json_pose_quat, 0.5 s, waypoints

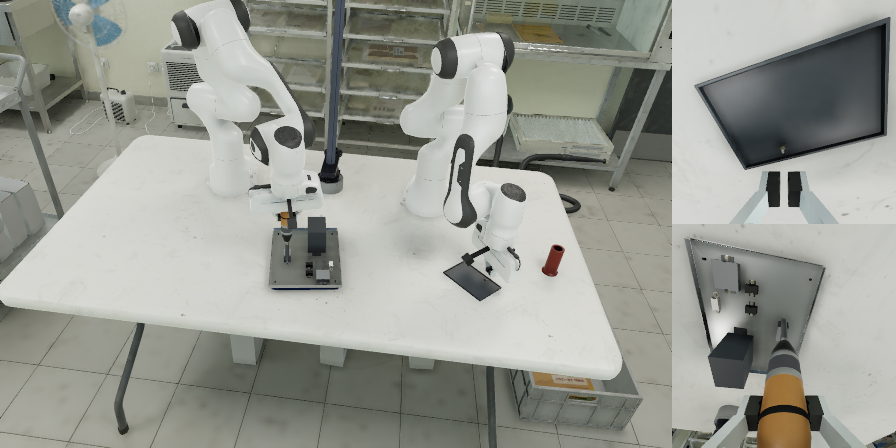R 472 -63 197, -16 -7 -98, 34 -94 1, 35. L 426 542 42, 0 0 -100, -90 -45 0, 6. Camera 1648 196 1075, -80 -8 -60, -13 99 4
{"right": {"position": [0.472, -0.063, 0.197], "rotation": [0.020, 0.982, 0.169, -0.086], "gripper": 0.035}, "left": {"position": [0.426, 0.542, 0.042], "rotation": [0.002, 0.850, -0.527, -0.001], "gripper": 0.006}}

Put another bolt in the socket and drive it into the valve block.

{"right": {"position": [0.471, -0.063, 0.193], "rotation": [0.020, 0.982, 0.169, -0.085], "gripper": 0.000}, "left": {"position": [0.427, 0.542, 0.042], "gripper": 0.008}}
